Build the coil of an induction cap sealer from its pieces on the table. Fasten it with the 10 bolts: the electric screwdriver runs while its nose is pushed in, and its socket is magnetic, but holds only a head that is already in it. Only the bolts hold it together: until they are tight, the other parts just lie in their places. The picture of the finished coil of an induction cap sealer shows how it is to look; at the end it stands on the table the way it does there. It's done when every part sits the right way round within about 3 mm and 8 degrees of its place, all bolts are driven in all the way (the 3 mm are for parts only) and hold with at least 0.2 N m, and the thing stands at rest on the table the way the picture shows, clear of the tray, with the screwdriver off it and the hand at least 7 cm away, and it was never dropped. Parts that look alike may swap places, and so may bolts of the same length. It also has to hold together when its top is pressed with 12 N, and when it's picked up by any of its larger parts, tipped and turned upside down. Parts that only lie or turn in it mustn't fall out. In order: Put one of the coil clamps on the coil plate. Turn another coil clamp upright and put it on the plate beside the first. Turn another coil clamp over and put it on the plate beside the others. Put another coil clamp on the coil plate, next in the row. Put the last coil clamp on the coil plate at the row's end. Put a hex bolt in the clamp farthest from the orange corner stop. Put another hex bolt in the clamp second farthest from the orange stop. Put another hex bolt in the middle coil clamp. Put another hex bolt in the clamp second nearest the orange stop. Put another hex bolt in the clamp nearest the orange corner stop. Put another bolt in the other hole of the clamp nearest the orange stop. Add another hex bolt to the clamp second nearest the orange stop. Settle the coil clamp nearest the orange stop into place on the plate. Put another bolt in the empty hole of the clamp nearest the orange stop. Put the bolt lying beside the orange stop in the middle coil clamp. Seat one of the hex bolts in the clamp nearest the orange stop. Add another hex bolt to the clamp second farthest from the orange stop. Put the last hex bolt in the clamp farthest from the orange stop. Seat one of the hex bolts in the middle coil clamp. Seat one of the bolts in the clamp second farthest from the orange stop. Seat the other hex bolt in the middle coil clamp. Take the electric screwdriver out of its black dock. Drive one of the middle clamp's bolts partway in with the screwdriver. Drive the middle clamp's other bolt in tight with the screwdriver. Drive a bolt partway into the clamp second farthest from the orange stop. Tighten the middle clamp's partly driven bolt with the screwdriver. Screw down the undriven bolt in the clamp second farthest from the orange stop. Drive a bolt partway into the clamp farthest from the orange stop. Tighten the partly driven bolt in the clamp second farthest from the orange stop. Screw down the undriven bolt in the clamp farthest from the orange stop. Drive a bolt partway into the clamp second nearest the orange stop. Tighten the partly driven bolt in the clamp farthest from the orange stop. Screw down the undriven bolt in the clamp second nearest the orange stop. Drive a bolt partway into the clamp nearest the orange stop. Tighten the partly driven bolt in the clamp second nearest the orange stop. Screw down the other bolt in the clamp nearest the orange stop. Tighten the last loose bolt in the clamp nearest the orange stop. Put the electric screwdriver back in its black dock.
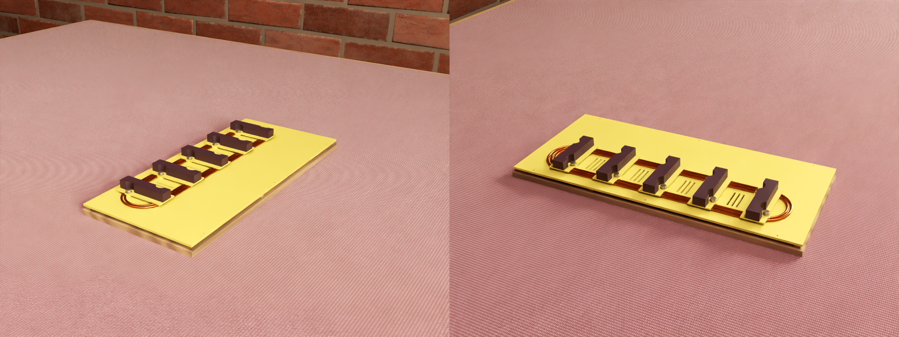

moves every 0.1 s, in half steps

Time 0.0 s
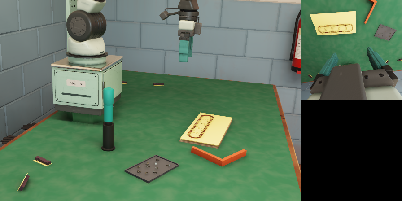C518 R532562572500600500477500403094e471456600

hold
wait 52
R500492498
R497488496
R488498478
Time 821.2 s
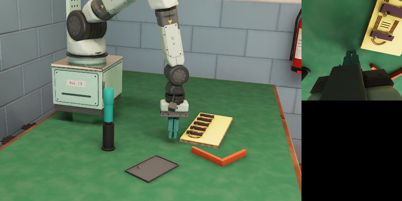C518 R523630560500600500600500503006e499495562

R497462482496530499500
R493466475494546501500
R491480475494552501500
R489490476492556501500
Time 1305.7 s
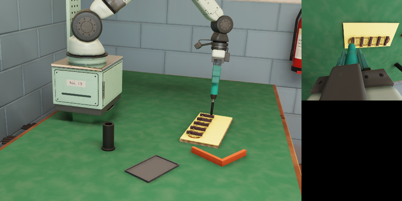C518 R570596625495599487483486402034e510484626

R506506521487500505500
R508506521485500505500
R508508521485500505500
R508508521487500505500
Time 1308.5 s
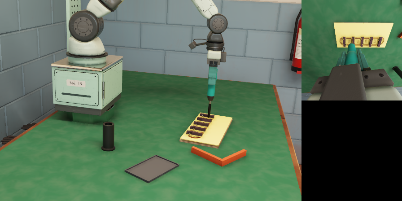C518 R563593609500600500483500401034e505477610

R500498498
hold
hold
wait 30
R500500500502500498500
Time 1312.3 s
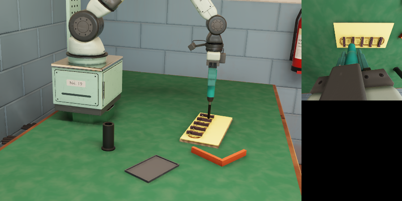C518 R563593608501600501483501401034e505477610

R500508500
R500508500
R500508500
R500510500
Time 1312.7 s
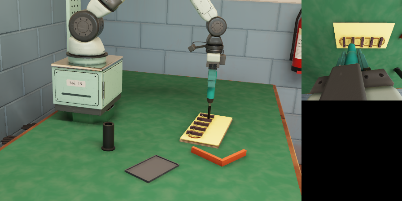C518 R563595608501600501483501401034e506478610

hold
hold
hold
R500506500
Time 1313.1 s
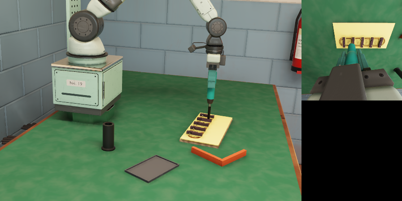C518 R563596608501600501483501401034e506478610

R500508500
hold
hold
R500506500
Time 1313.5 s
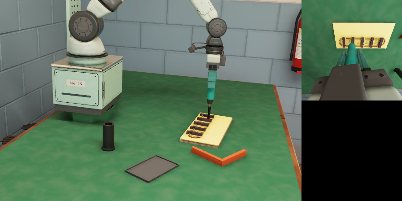C518 R563596608501600501483501401034e506478610

R500508500
hold
hold
hold
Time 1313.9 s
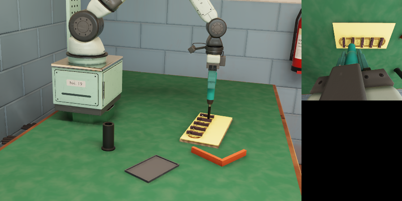C518 R563596608501600501483501401034e506478610

R500508500
hold
hold
hold
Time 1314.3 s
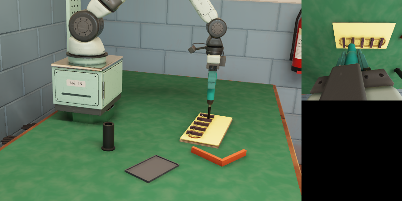C518 R563596608501600501483501401034e506478610

hold
R500508500
hold
hold
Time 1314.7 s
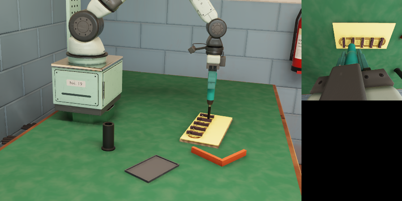C518 R563597608501600501483501401034e506478610

hold
R500500500
R500496500
hold
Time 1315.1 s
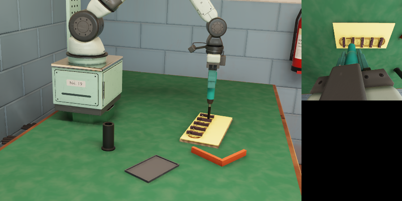C518 R563596608501600501483501401034e506478610

hold
hold
hold
hold
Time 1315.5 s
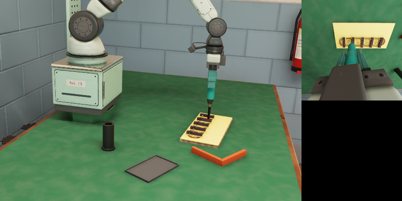C518 R563596608501600501483501401034e506478610

hold
hold
hold
hold
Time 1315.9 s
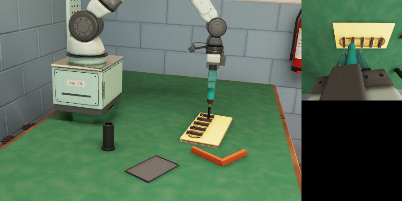C518 R563596608501600501483501401034e506478610

hold
hold
hold
hold
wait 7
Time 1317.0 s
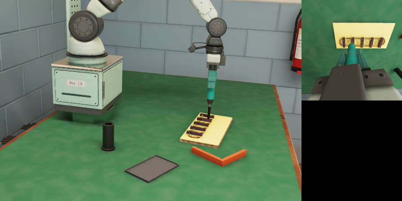C518 R563596608501600501483501401034e506478610

hold
hold
hold
hold
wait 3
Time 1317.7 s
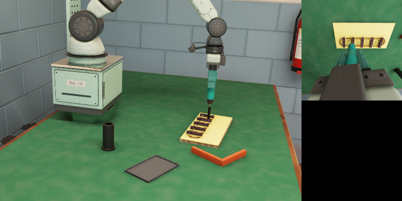C518 R563596608501600501483501401034e506478610

hold
hold
hold
hold
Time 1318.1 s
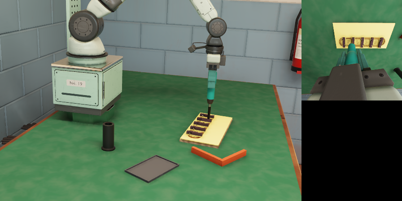C518 R563596608501600501483501401034e506478610

hold
hold
hold
hold
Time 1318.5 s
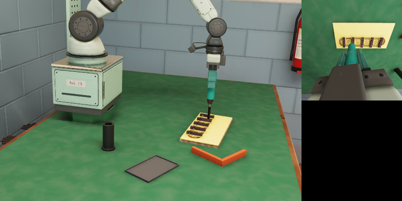C518 R563596608501600501483501401034e506478610

R501504504498500500500
R501504508496500501500
R504504509494500503500
R506504513493500503500
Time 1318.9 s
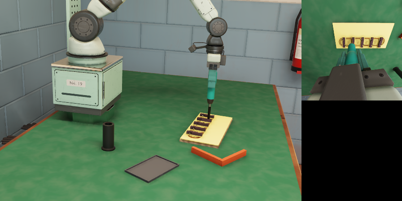C518 R563596609500600498483497401034e507479613

R505504515489500504500
R508504519487500505500
R508506519487500505500
R508506521485500505500
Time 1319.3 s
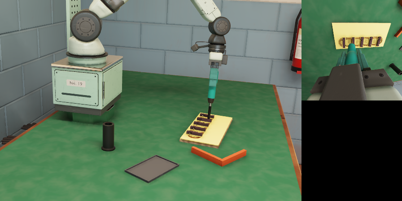C518 R565596613495599487483487402034e509481621

R506506521485500505500
R508506521485500505500
R508506521485500505500
R508506521485500505500
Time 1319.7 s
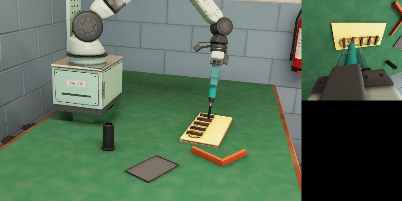C518 R567597618491596475484474405034e511486630

R508508521485500505500
R508508519487500505500
R506508519487500505500
R505506517489500504500
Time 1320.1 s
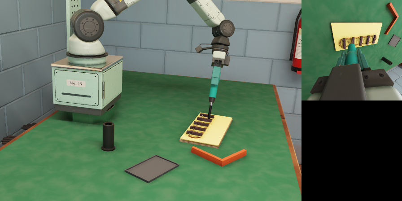C518 R568598621487593465485463408034e513492639

R505504513491498504500
R504502511494500503500
R501500508496500501500
R500498502498500500500
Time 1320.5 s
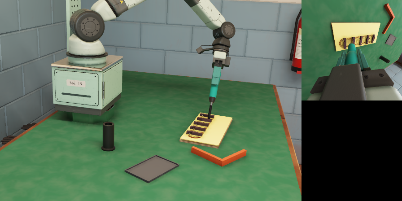C518 R569599624485590458486456411034e514496642

R502496502
R503490504
R501482504504498499500
R496476499513498495500
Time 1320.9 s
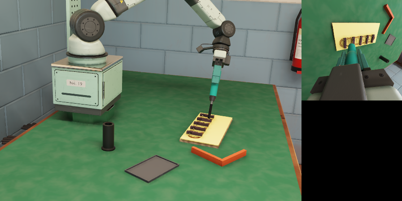C518 R569597625485590459487457411034e514494642

R490472490523498494500
R483472485531496490500
R478476482535496489500
R477484484535496489500
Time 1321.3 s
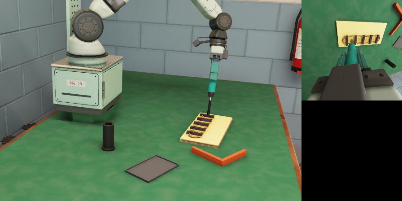C518 R566592622493598479487478403034e508482630

R477490484532496488500
R481496485528498489500
R488504490517500495500
R495508497508500499500
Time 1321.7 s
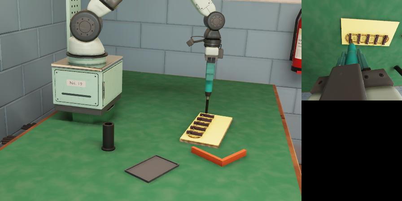C518 R562591619500600499488499401034e504475617

hold
hold
hold
R500498498
hold
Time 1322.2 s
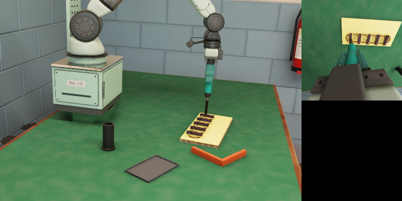C518 R562592619501600500488500401034e504476616

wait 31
R498498500
R492498501
R488498500
R488498500
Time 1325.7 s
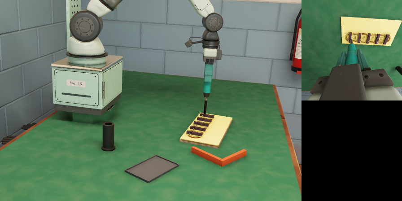C518 R560592619501600500488500401034e503475616

R490500500
R494504501
R500506500
R500504500
